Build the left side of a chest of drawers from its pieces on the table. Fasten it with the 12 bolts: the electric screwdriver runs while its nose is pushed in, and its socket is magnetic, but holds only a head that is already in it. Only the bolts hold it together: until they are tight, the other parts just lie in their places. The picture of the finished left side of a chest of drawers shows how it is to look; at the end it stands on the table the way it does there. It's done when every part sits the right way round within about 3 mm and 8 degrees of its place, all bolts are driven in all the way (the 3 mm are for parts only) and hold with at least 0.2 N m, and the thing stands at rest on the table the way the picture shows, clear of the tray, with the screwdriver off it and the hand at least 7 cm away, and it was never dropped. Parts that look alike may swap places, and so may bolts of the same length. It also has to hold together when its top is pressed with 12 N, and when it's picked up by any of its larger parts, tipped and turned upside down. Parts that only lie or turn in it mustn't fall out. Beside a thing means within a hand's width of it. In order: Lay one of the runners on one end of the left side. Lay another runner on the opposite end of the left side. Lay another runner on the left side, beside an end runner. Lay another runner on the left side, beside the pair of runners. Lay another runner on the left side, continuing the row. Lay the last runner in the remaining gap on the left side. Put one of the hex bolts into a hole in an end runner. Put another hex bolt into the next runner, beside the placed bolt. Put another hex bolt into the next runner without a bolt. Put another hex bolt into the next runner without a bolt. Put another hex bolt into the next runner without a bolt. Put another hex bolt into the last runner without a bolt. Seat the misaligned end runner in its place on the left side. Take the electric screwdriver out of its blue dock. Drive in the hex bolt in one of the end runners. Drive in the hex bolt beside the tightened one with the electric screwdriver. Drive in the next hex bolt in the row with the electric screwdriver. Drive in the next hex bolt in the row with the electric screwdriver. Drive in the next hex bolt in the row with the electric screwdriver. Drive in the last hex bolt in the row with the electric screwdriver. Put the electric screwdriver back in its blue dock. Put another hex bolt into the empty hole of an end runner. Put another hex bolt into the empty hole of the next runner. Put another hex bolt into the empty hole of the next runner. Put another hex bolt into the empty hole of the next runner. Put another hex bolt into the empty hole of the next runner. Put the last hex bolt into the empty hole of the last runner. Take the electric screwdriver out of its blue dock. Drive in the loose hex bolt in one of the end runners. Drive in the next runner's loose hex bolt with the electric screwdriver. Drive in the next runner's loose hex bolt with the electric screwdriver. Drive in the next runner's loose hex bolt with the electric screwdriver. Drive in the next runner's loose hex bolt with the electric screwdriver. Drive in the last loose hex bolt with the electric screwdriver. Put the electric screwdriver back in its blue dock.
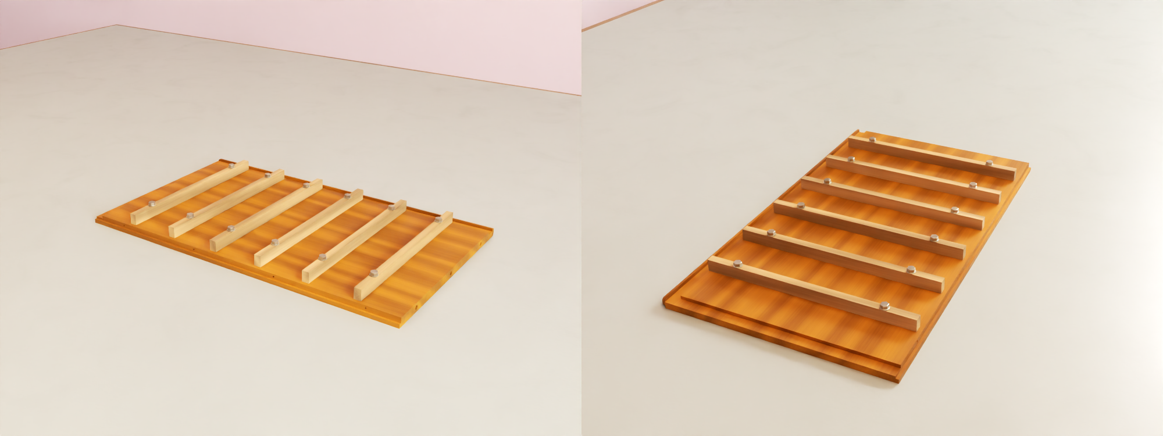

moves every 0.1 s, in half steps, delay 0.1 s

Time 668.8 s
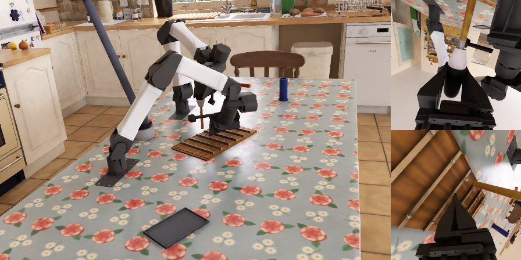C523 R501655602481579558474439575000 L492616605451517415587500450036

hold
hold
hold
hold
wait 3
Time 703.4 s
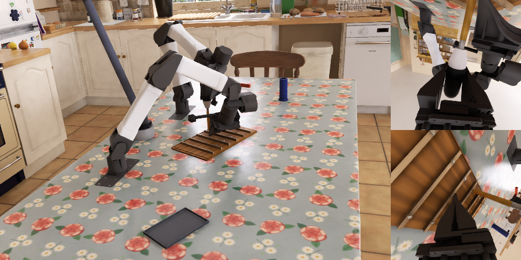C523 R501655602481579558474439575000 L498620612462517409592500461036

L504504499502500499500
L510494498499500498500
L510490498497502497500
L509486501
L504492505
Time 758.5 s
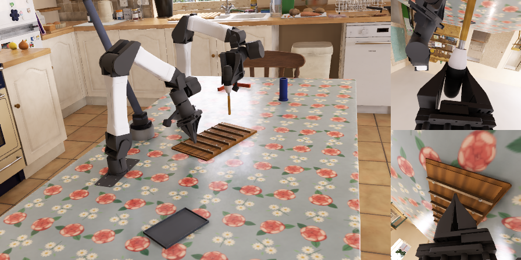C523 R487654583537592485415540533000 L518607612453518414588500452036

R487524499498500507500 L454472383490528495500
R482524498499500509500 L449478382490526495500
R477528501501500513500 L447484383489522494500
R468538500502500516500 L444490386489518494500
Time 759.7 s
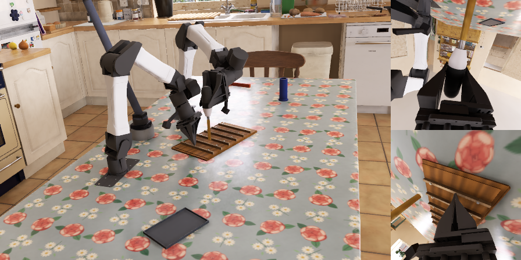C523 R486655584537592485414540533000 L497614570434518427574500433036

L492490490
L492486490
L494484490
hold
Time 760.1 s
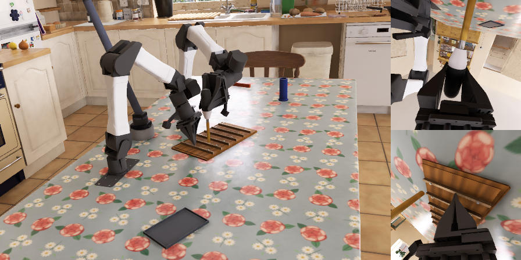C523 R486655584537592485414540533000 L496616570434518427574500433036

hold
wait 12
L494484491
L494486491
L494490491
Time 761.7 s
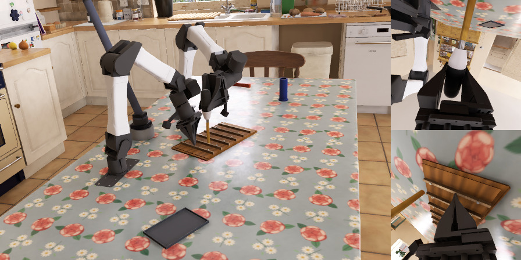C523 R486655584537592485414540533000 L496616570434518427574500433036

L496492489
L494496490
L493496488
L493496488
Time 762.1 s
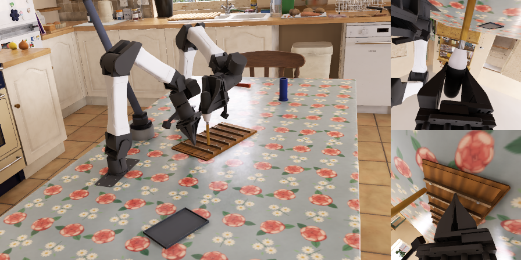C523 R486655584537592485414540533000 L495619569434518427574500433036

L493494488
L494494490
L494490491
L494488491
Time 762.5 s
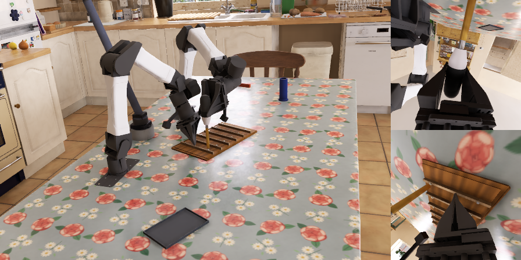C523 R486655584537592485414540533000 L495621569434518427574500433036

L494490491490502497500
L497496493493502498500
L497500493495502498500
L497504493497502499500
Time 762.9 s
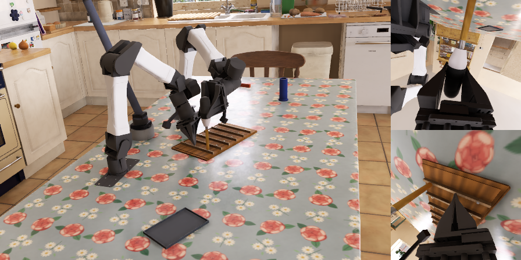C523 R486655584537592485414540533000 L495622568434518427575500433036

L497510493500500500500
L499516492502498499500
L500520494
L500522494504498500500
L498522494504498500500
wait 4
L502520495
L512512493501498497500
L516504496
L506498504499500498500
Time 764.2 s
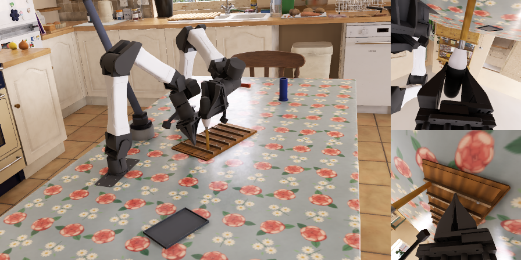C523 R486655584537592485414540533000 L495622568435518427575500433036

L501492508497500499500
L497490510
L495490509
L491492506
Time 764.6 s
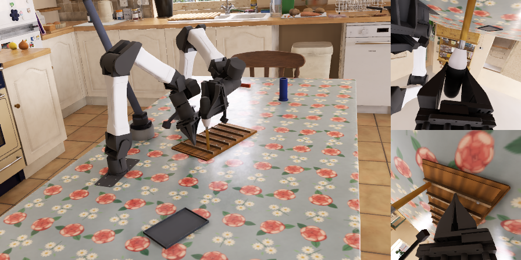C523 R486655584537592485414540533000 L495622568434518427574499433036

L492492501
L493498492500498500500
L493500488
L492502486502500499500
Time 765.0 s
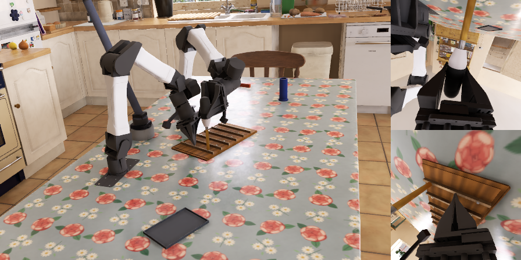C523 R486655584537592485414540533000 L495622568436518426576500434036

L495504487500502500500
L502502488
L506500493496504500500
L503496501495504498500
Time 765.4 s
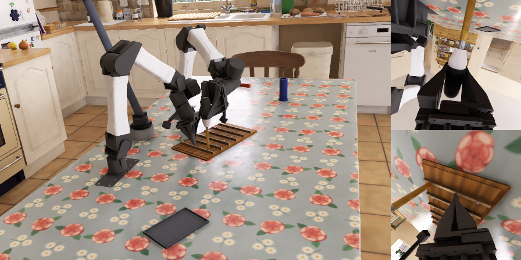C523 R486655584537592485414540533000 L495622568436519426576502435036

L498492505
L498490505492504497500
L498488505
hold
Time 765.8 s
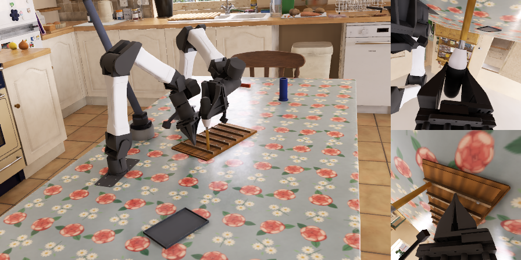C523 R486655584537592485414540533000 L495622568435518426575501434036

L497488503494502496500
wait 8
L500490504
L500506506502500499500
L500524506510496503500
L501554513519494505500
L504584520532490509500
L500610528539488512500
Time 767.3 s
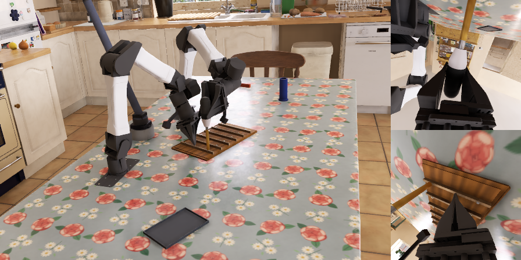C523 R486655584537592485414540533000 L495622568435518426575500434036

L501630536546486514500
L500638539549486515500
L500638539552484516500
L499638541
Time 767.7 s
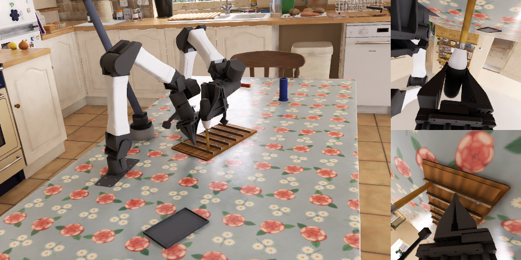C523 R486655584537592485414540533000 L495624568435519426575500434036

hold
L499638541
hold
hold
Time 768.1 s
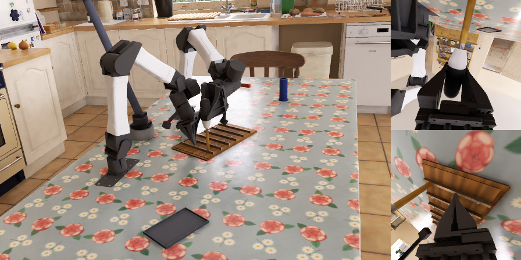C523 R486655584537592485414540533000 L495624568435519426575500434036

L501638540
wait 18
L501624534547486516500
L504594522537490513500
L504558511524494512500
L503522501511498506500
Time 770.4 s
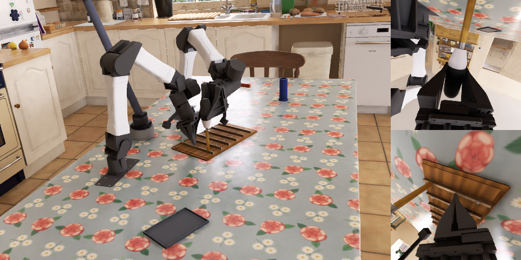C523 R486655584537592485414540533000 L495623568435518426575500434036

L500484496496502501500
L502440495483506494500
L497406493472510489500
L495386493467512487500
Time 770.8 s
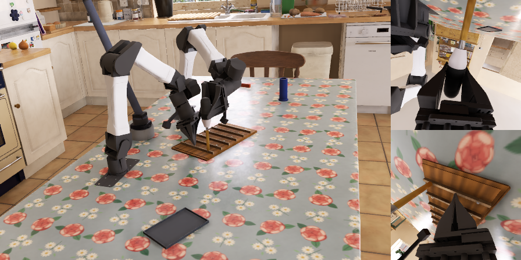C523 R486655584537592485414540533000 L495623568435518427575500434036

L495374493464512486500
L493372494
L495386498469510486500
L496418501480506493500
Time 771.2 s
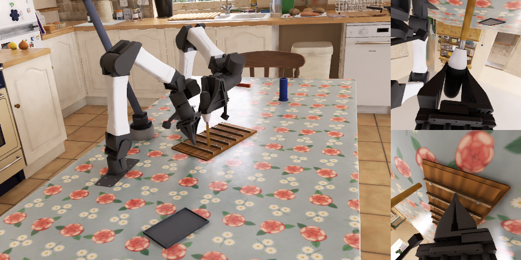C523 R486655584537592485414540533000 L495614567434515426574494433036

L493448503490506497500
L495456504493504498500
L499454503492502497500
L499452498487504494500
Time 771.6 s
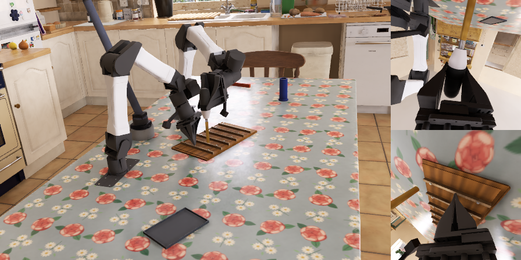C523 R486655584537592485414540533000 L495614568434517427574498433036

L503450497
hold
hold
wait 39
R451552502504502526500 L507438497484500491500
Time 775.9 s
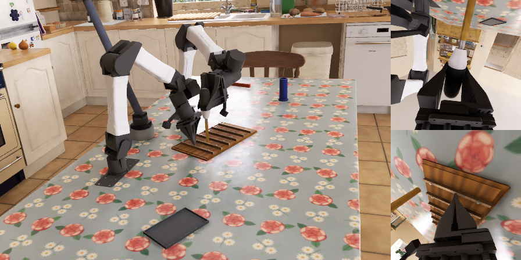C523 R486655584537592485414540533000 L495614568434517427574499433036

R456548502502502523500 L519424499484496491500
R466540501501502519500 L543414505484490491500
R477528501501502513500 L570408515486482491500
R490510502500500506500 L596412525486476491500
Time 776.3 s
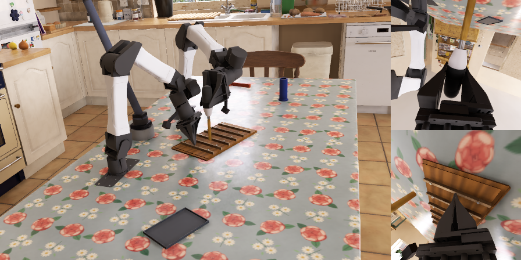C523 R486655584537592485414540533000 L501611569439518423578500438036

R503488501502500499500 L607420531485472489500
R508472499504504499500 L613426537485470489500
R509460494506506498524 L616428543485468489500
R516454485510514498500 L616428549485470489500
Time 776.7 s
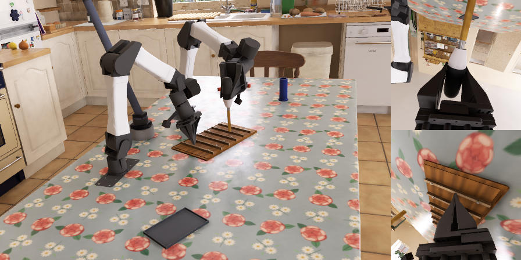C523 R486653583536592484414539533015 L521607576455519412589500455036

R521456472513522499500 L616426555486470486500
R522466457513530501500 L612422561485470484500
R520476447514536503500 L610420566485468484500
R517482440515540505500 L605418570485470484500
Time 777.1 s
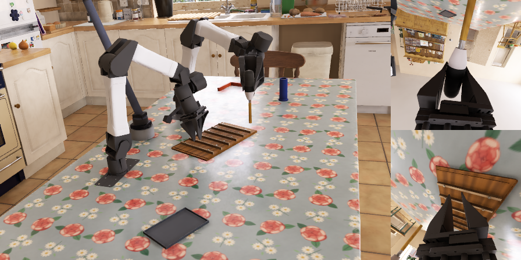C523 R489648575532593484420535549024 L542605587475519405597500474036

R516482436517542504500 L605418575486470482500
R514480437518542502500 L597418578488470481500
R511480435518540502500 L593418584489468483500
R509480436516540502500 L586420588489468483500
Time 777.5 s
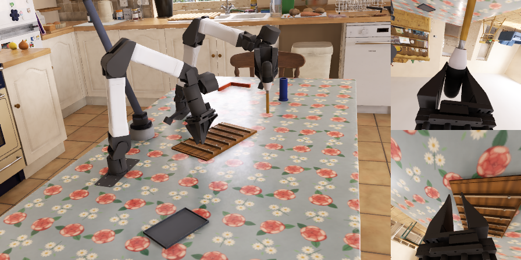C523 R492646563524596486435527571024 L560601601495519402600499495036

R507480435515540500500 L584422594489468483500
R503478437517542500500 L581420597490470480500
R498478436517542500500 L578418600492470480500
R495478438516542498500 L573416604492468480500
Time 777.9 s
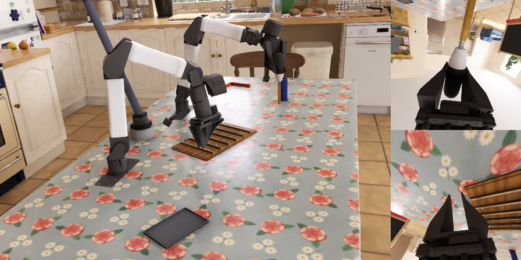C523 R492644551519598490455518587024 L575599618515519403599499515036

R493476438516542496500 L568418607492468480500
R493474438516542496500 L562416609493468477500
R490474437516540496500 L559416612495468476500
R489474440516538496500 L554414614495468476500
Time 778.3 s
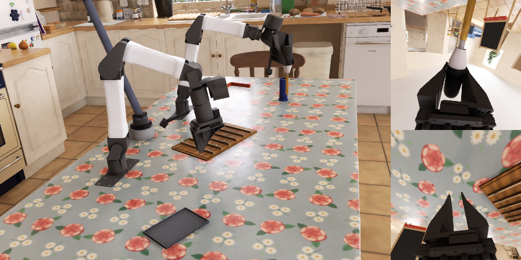C523 R490641538517598495479509597024 L587596638536519408593500536036

R487476445516536496500 L549414618497468475500
R489478457511530496500 L543414621497468475500
R492482469507522495500 L538412623497468475500
R497486482505514496500 L531410623499468475500
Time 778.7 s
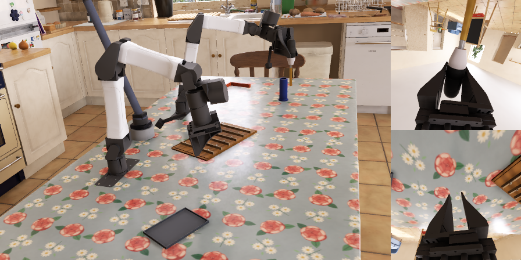C523 R488639530517598499497502600024 L595594660554518418583500555036

R500488489 L526408625501468474500
L518408626501468474500
L509410626501468476500
L505408627505468474500
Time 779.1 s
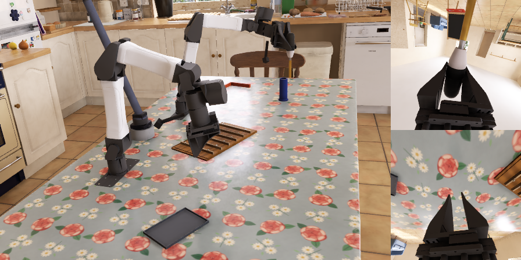C523 R488639528518598500500500600024 L599591683570517431570501572036

L502406626506470472500
L498424610506474476500
L495450592505478479500
L496470560505486481500
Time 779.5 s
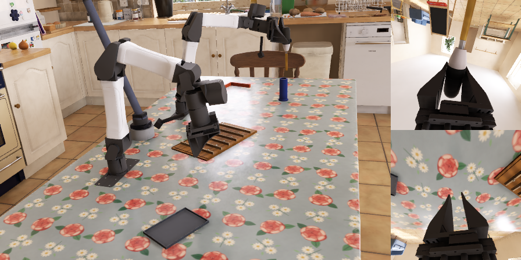C523 R488639528518598500500500600024 L599588704582516445556499583036

L496488534505492481500
L500504517505496485500
L506514509504500488500
L507502506503500486500
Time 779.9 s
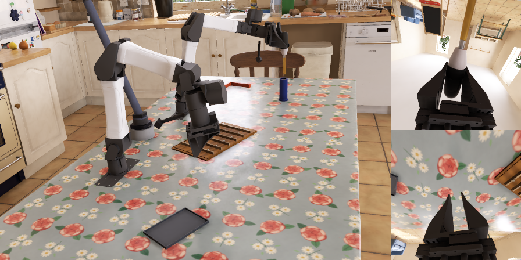C523 R488639528518598500500500600024 L598597708584517448553501585036

L509492507
L509484507505500485500
hold
L509474507
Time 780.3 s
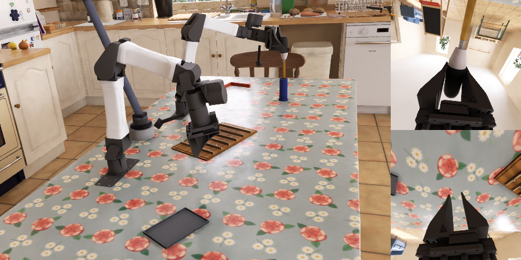C523 R488639528518598500500500600024 L598600708584516448553500585036

hold
hold
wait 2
L507472506
L509480505
